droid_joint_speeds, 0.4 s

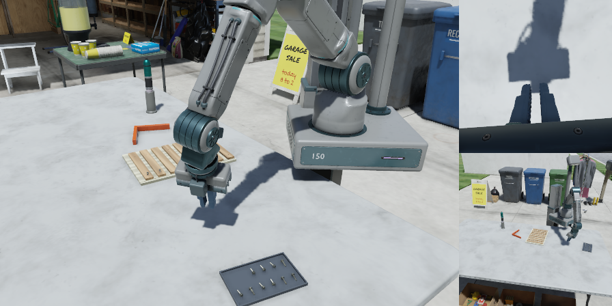R joints 45 44 3 101 -18 53 -16, 369 -347 68, -34 3 -94, 21 98 -4, 11. Torso joints 509. Base. Camera 1093 -253 556, -89 -5 -44, -6 100 0

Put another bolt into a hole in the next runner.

[-0.57, 0.41, 0.05, -0.66, -0.24, 0.86, -0.11, 0.90, 0.000, 0.000, 0.000, 0.000]
